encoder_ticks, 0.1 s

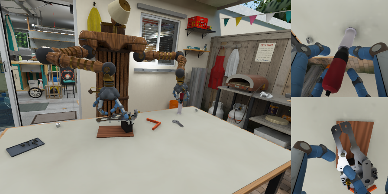R joints 37 85 -97 103 84 -84 -61, 665 -111 168, 0 1 -100, -61 79 1, 32, tips 0 -25 163, 146 0 157, 0 26 163, -146 0 158. L joints 92 95 -111 125 74 -94 159, 386 609 162, -25 35 -91, 51 -75 -42, 66, tips 0 43 179, 43 0 179, 0 -43 179, -43 0 179. Torso joints 321. Base. Camera 1548 -196 540, -90 33 -27, 33 94 7
2468,3021,945,3223,3004,1094,1353,32,0,-25,163,146,0,157,0,26,163,-146,0,158,3090,3134,791,3468,2885,984,3862,66,0,43,179,43,0,179,0,-43,179,-43,0,179,321,0,0,2048

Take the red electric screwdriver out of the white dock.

2468,3020,944,3222,3004,1094,1353,32,0,-25,163,146,0,157,0,26,163,-146,0,157,3091,3128,785,3467,2877,987,3864,66,0,43,179,43,0,179,0,-42,179,-42,0,179,321,0,0,2048
